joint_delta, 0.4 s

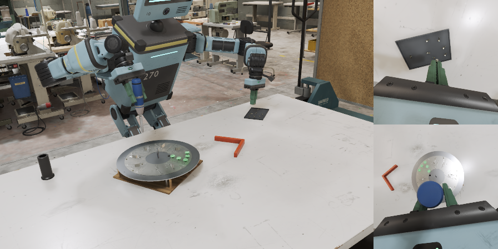R joints 124 77 -72 118 -99 86 -140, 510 -398 271, 50 0 -87, 0 -100 0, 34. L joints 106 55 -82 102 -93 83 45, 515 274 70, 1 -13 -99, -3 -99 13, 2. Torso joints 364. Base. Camera 1489 -1026 645, -69 60 -39, 67 74 -6

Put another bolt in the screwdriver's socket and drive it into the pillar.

R510370505540476562657466 L466507531537538455162498 T508 B500500500
